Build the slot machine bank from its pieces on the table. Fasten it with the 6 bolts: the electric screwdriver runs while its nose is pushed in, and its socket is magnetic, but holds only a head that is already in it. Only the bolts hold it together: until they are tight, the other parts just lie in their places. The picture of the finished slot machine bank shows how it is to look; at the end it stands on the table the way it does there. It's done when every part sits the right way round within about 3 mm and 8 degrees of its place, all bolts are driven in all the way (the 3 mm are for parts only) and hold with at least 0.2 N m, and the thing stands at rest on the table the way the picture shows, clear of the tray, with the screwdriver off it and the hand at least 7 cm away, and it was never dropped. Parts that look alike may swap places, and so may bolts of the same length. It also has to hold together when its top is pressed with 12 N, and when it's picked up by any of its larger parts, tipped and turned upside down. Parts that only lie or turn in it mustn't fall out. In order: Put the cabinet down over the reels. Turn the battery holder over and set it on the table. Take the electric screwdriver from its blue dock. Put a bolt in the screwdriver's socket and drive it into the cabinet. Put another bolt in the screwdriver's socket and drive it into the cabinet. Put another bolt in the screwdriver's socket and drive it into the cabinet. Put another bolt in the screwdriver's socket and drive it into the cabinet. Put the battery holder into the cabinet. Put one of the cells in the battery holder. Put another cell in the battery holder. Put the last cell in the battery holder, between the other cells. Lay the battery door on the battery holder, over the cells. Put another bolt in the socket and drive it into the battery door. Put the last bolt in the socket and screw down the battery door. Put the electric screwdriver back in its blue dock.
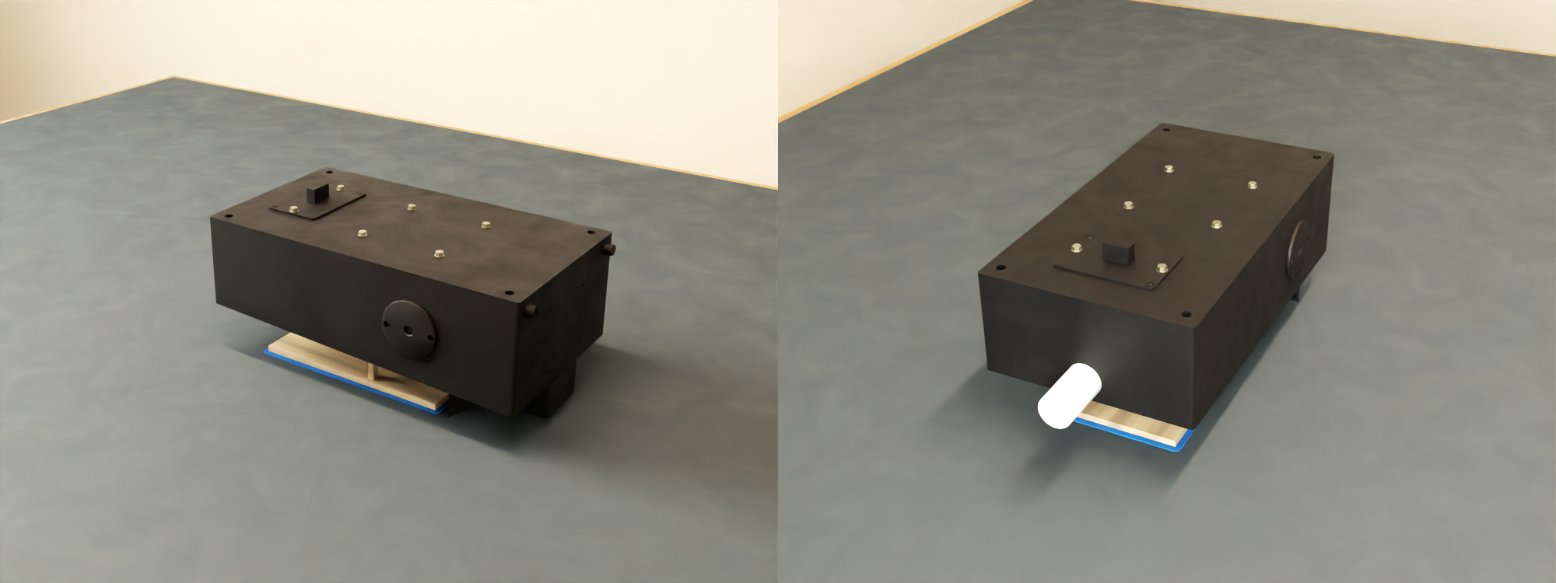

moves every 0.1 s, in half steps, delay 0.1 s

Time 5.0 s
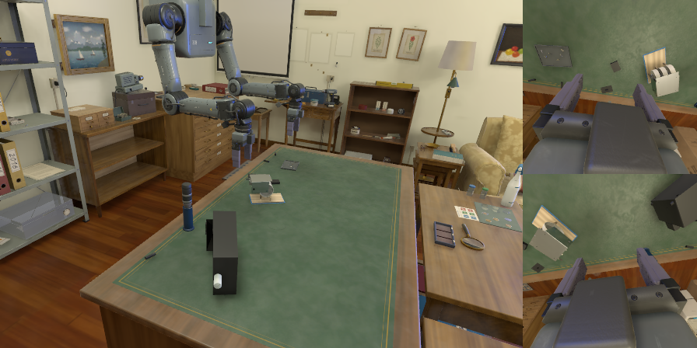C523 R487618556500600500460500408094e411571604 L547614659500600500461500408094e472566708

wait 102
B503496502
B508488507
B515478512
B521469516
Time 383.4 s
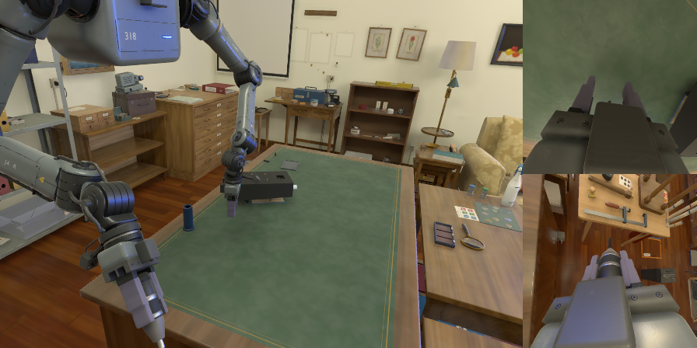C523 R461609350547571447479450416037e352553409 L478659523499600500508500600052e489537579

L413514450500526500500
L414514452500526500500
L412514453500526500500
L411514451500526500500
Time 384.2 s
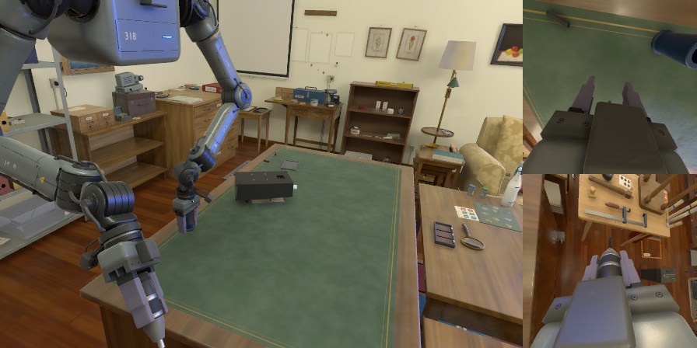C523 R461609350547571447479450416037e352553409 L439666501499600500546500589052e479554558

L413514450500524500500
L417516453500524500500
L427526457500522500500
L439538465500518500500
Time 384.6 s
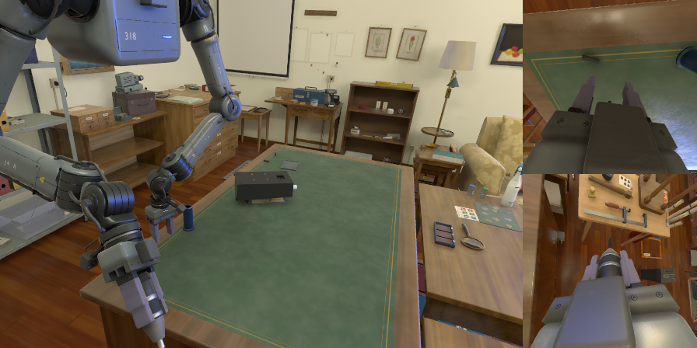C523 R461609350547571447479450416037e352553409 L419669490500600500562500578052e469561543

L465538480498510501500
L489530496
L503520501
L500512500
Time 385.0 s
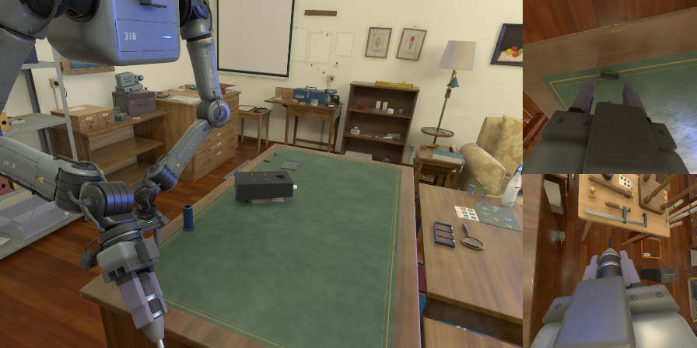C523 R461609350547571447479450416037e352553409 L411677486500600500569500573052e461564533

L499506498
hold
L502502499
hold
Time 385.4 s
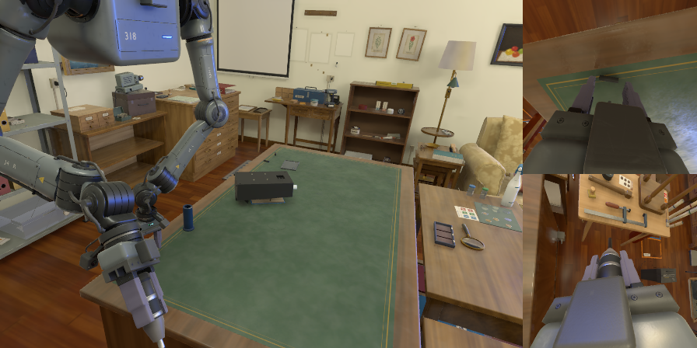C523 R461609350547571447479450416037e352553409 L411679486500600500569501573052e460564532

hold
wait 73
L496500495
L488500488
L481500480
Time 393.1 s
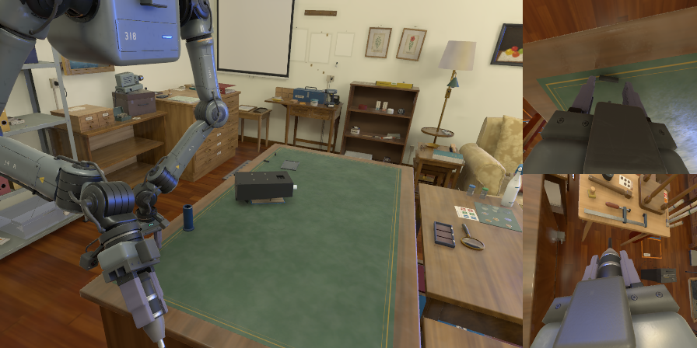C523 R461609350547571447479450416037e352553409 L411679485500600500569501573052e460564532

L477500477
L481498480
L487498484500498500500
L493500488
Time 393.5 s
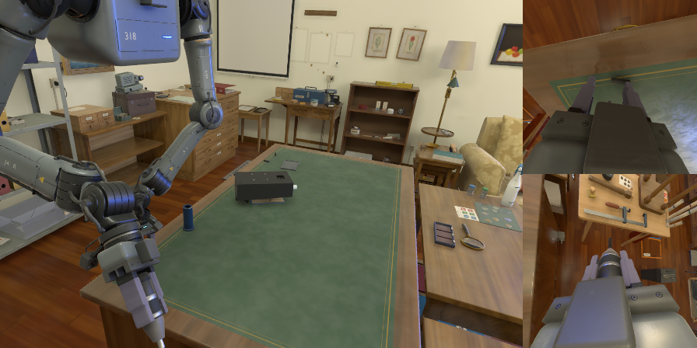C523 R461609350547571447479450416037e352553409 L406679481499600500569501573052e455564528

L495500493
L497500497
L499500498
hold
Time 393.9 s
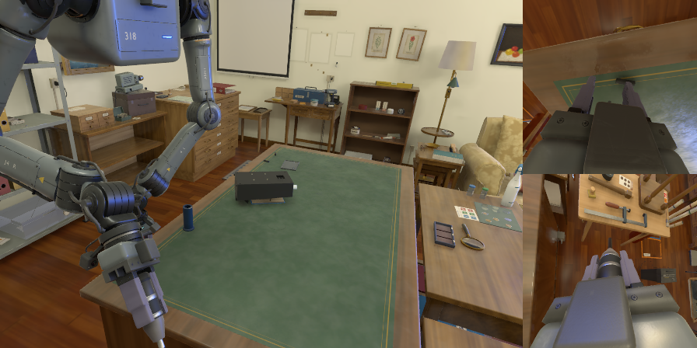C523 R461609350547571447479450416037e352553409 L405679479499600500568501573052e454564527

hold
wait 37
L503500501
L511504510
L521508524500502500500
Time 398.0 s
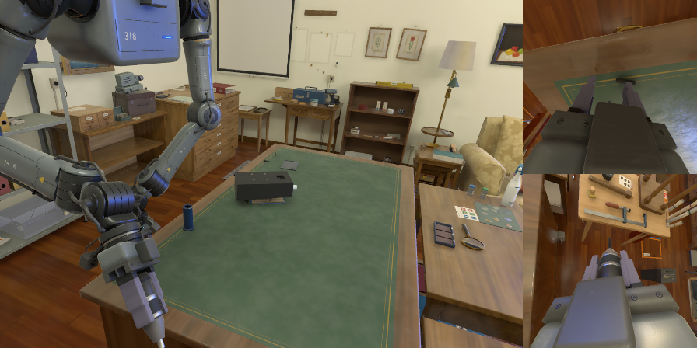C523 R461609350547571447479450416037e352553409 L405679479499600500568501573052e454564527

L528512529
L524516526
L515518515
L504516505
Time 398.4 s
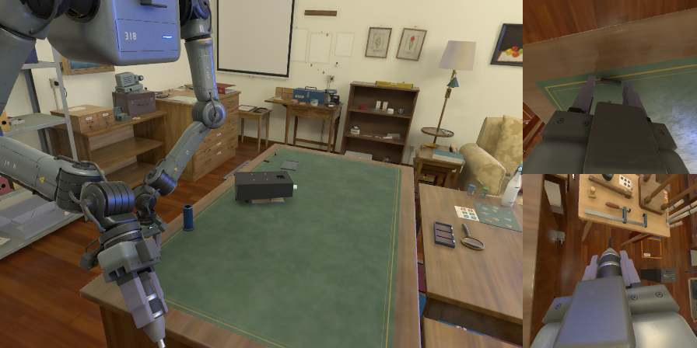C523 R461609350547571447479450416037e352553409 L410682485499600500569501573052e457564530

L499512498
L499508498
hold
hold
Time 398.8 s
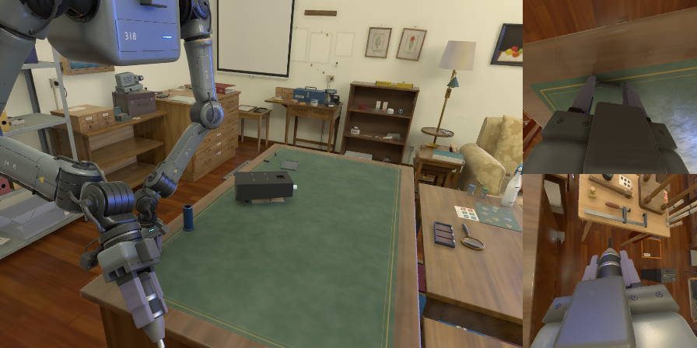C523 R461609350547571447479450416037e352553409 L411684485499600500569501573052e456564529

L500500500500500500460
L500500500500500500460
L502500499500500500460
hold
L499500498500500500460
L500500500500500500461
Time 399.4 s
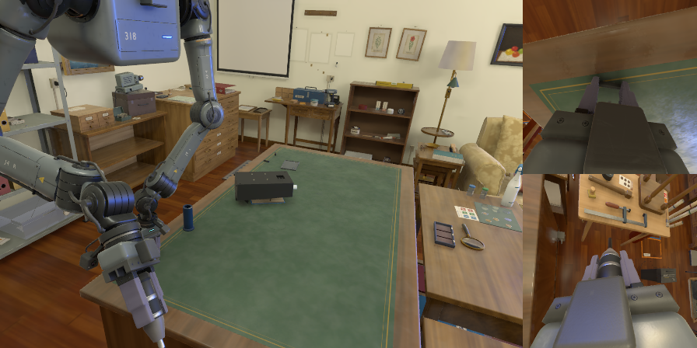C523 R461609350547571447479450416037e352553409 L411684485499600500569501573039e456564529

hold
hold
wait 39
L499494498
L500476500
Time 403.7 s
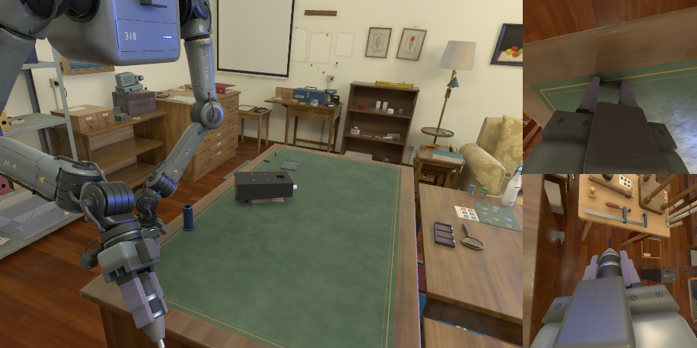C523 R461609350547571447479450416037e352553409 L411684486499600500569501573037e456564529

L508460503502496499500
L525456518503480501500
L541460535504464500500
L561470550506450499500
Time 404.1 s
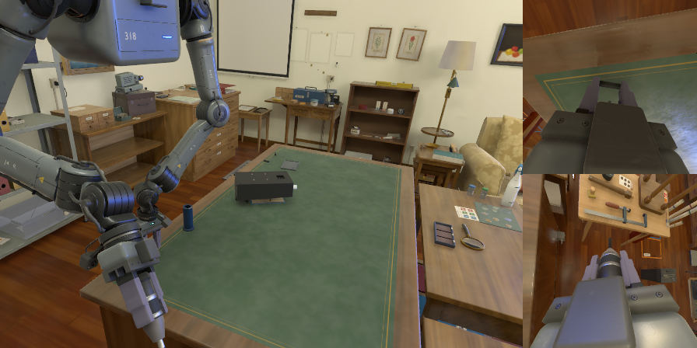C523 R461609350547571447479450416037e352553409 L413677487499600501564500577037e462563535

L570478557506440499500
L574480560506436499500
L572478561506434499500
L573480558506436499500
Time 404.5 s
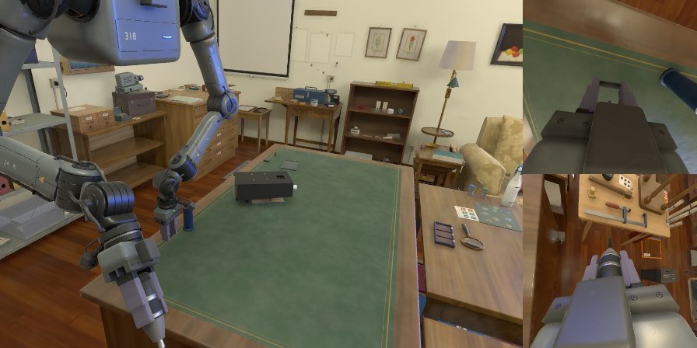C523 R461609350547571447479450416037e352553409 L428671499498600505525496597037e467560555

L575482557508436499500
L575482557509436496500
L573480558508438494500
L574480560507438495500
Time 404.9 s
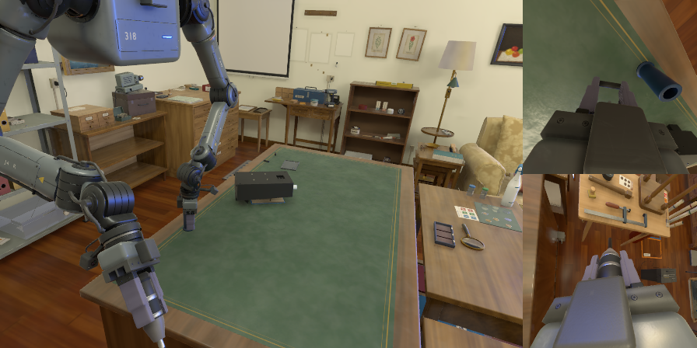C523 R461609350547571447479450416037e352553409 L444666512496599509475490596037e466554572

L573482562507436495500
L571482563508436494500
L571482563508436494500
L571480563506438493500
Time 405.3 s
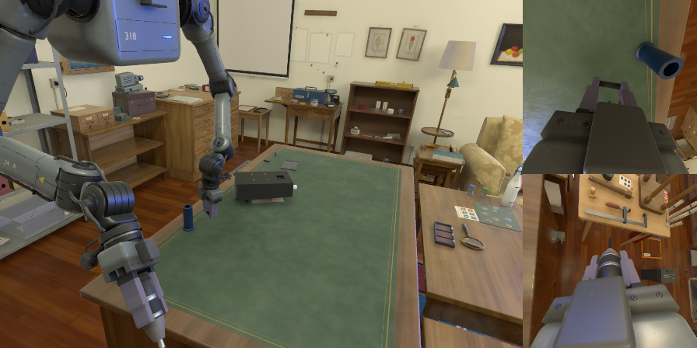C523 R461609350547571447479450416037e352553409 L460662526495599512432487572037e463547583

L572480565505438491500
L570482568505436491500
L569484568505436491500
L568484567505438491500e504480524
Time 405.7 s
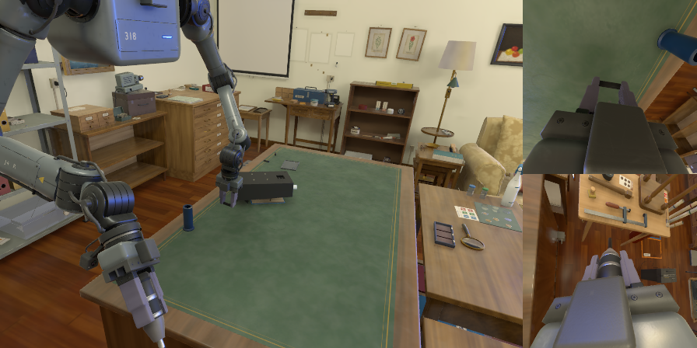C523 R461609350547571447479450416037e352553409 L476657541494599514405490531037e461542591

L566484567505438491500
L568484571502436490500
L566486572502436490500
L565484574502438490500
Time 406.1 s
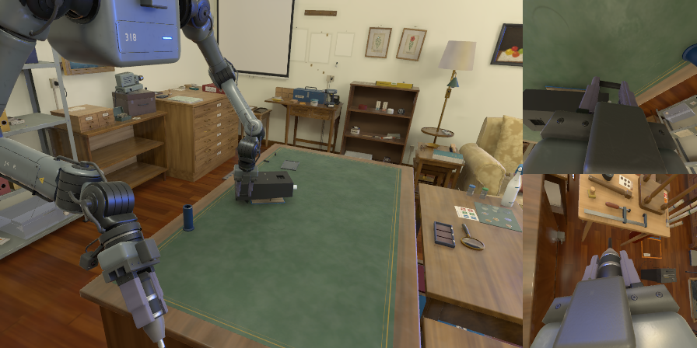C523 R461609350547571447479450416037e352554409 L491653556494599514402497482037e462537596

L564484573500438489500
L563486575498436490500
L564486577498436490500
L562486578498438490500
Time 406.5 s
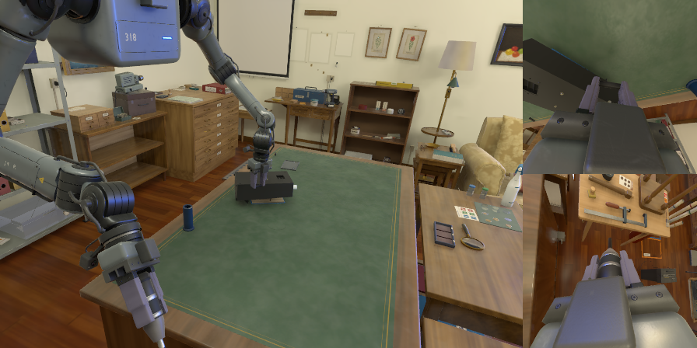C523 R461609350547571447479450416037e352554409 L505650572495599511422503437037e462533599

L559488577497438493500
L559488577497438493500
L560488579495438493500
L562488582495436493500
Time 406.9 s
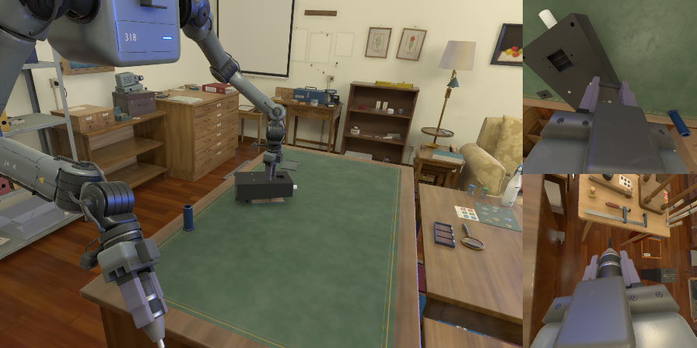C523 R461609350547571447479450416037e352554409 L519647589497600507461505408037e464533599

L558492579495438493500
L552508569493446494500
L537522551496460495500
L519528524499480498500
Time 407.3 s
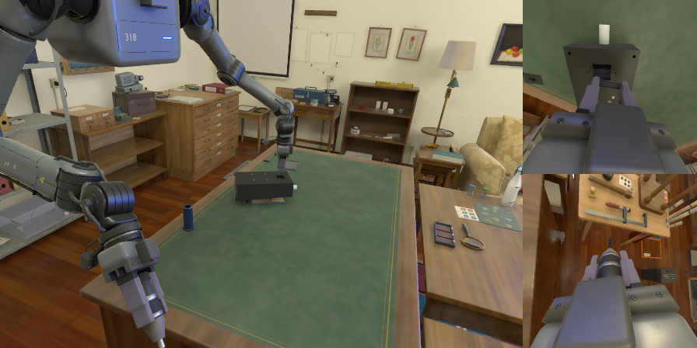C523 R461609350547571447479450416037e352554409 L532646607500600500507500400037e473535594

L503528507
L500520500
L498512501
L500506500500500500500
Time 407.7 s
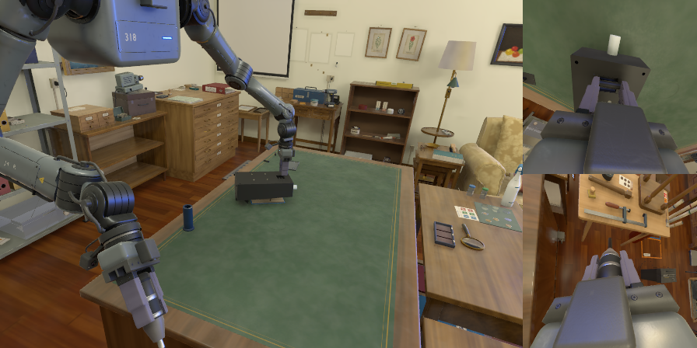C523 R461609350547571447479450416037e352554409 L534652610501600499516499401037e480537588

L500504500
hold
hold
hold
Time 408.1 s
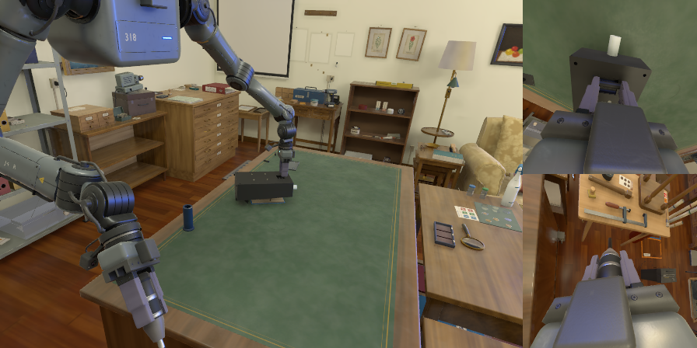C523 R461609350547571447479450416037e352554409 L534653610501600499516499401037e481537586

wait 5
L500500500503500501500
L500502500505500502500
L498502501507500501500
L500502500509500501500
L498502501509498501500
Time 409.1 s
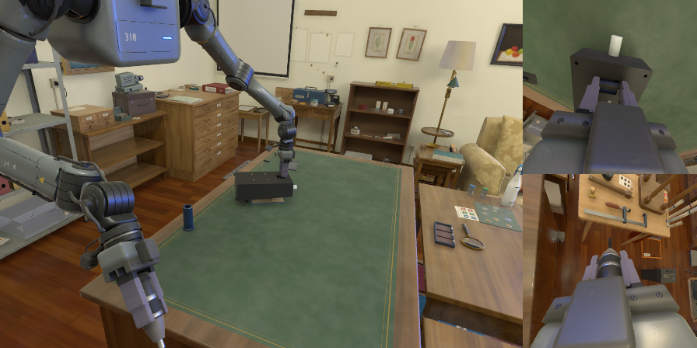C523 R461609350547571447479450416037e352554409 L534653610500600503516503401037e480537587

L500504500507498501500
L500506500
L500508500
L501506497
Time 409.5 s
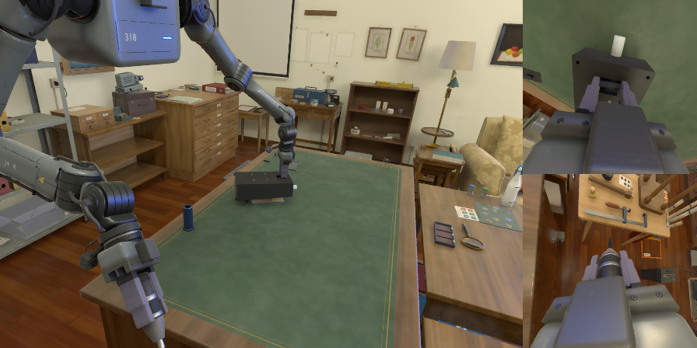C523 R461609350547571447479450416037e352554409 L534654610499600508517508402037e479538587

L500502496
L500502496
hold
L501502497497502499500
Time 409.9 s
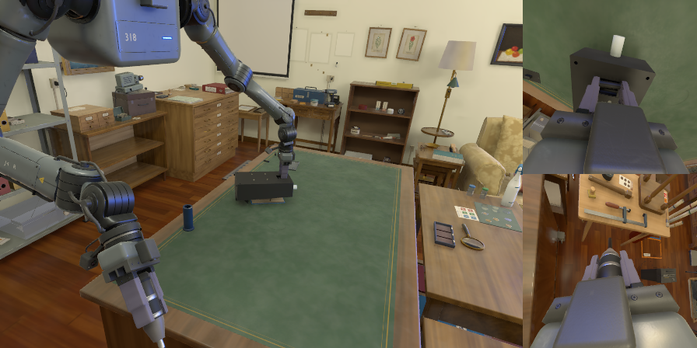C523 R461609350547571447479450416037e352554409 L534655610499600508517508402037e480539586

hold
L500500500497500499500
L500502500
L500502500497500499500
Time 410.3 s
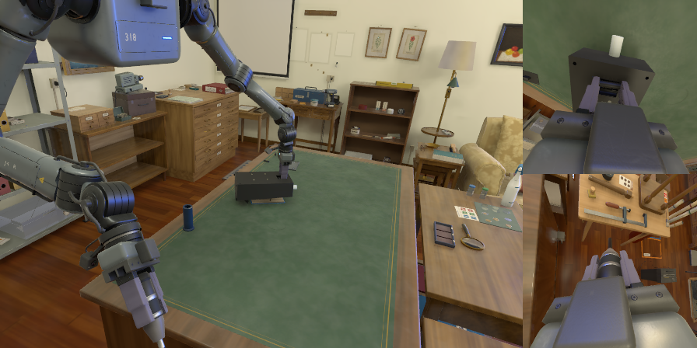C523 R461609350547571447479450416037e352554409 L534655609500600507516507402037e480539586

hold
L500500500498500501500
L502502499496500502500
hold
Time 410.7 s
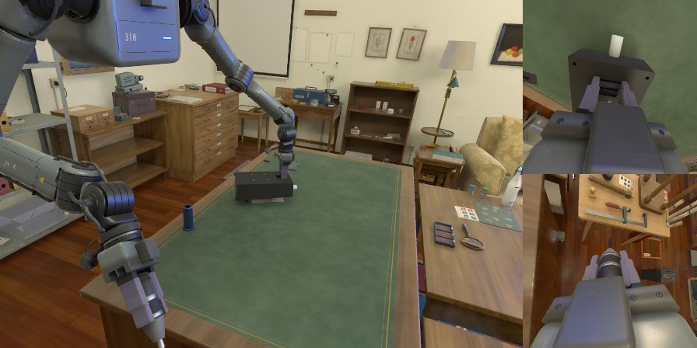C523 R461609350547571447479450416037e352554409 L534655610500600505517505402037e481539585

L499502498497500499500
L499502498
L500502500497500499500
hold
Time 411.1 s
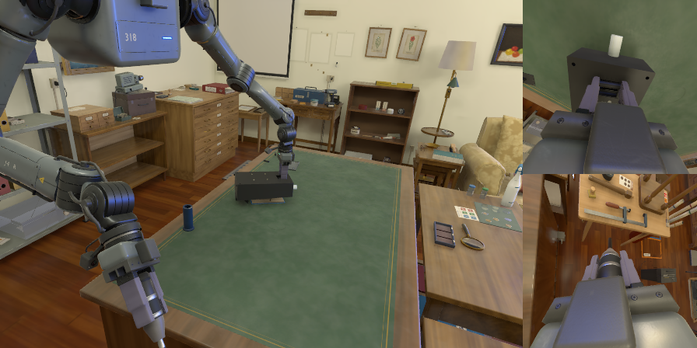C523 R461609350547571447479450416037e352554409 L534656609500600503516503401037e482538584

L502500499497500499500
L500502500
L500502500498500501500
L500502500498500501500
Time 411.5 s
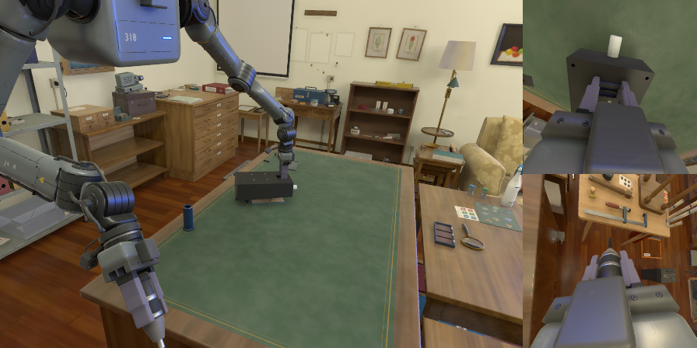C523 R461609350547571447479450416037e352554409 L534656609500600501516501401037e483538583

L502500499497500499500
hold
L500500500
hold
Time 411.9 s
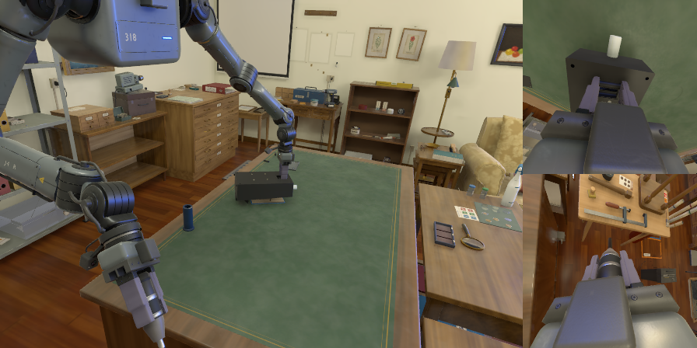C523 R461609350547571447479450416037e352554409 L534656609501600500517500401037e485538582

hold
L500500500500500500514
L500500500500500500510
hold
hold
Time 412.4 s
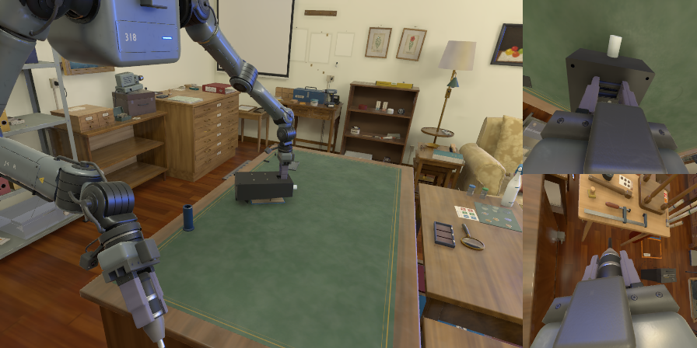C523 R461609350547571447479450416037e352554409 L534656609501600499516499401044e485538582

hold
L499500507
hold
hold
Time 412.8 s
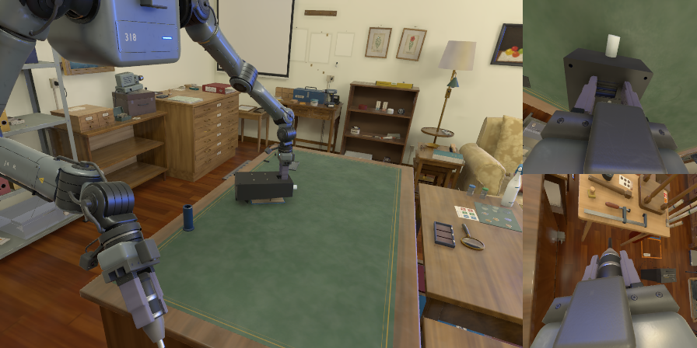C523 R461609350547571447479450416037e352554409 L534656609501600499516499401047e485538582

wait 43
L500498504
L500486504
L501472506
L500458504
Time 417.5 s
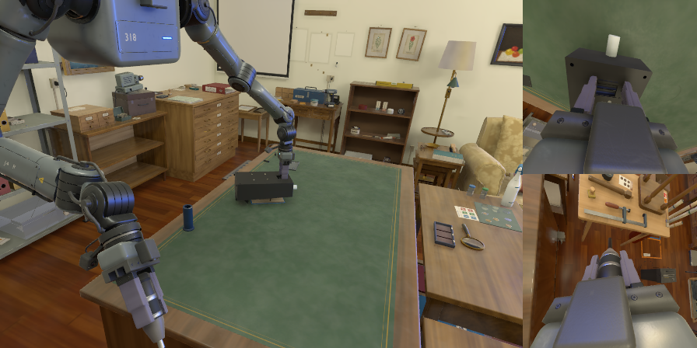C523 R461609350547571447479450416037e352554409 L534654609501600500517499401047e483538584

L499454498
L499460498
L500470500
L499484498
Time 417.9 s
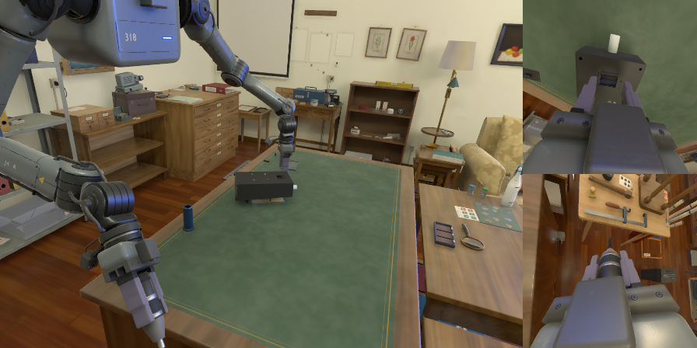C523 R461609350547571447479450416037e352554409 L534645610501600500516500401047e476535593

hold
hold
hold
hold
B499504500
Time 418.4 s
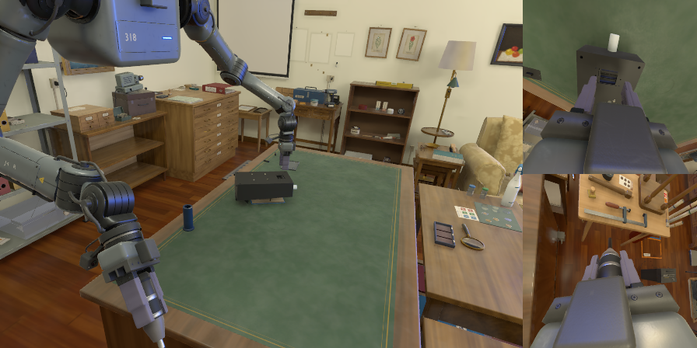C523 R461609350547571447479450416037e352554409 L534644610501600500517500401047e474534594

B499510500
B498517500
B496524500
B495531500
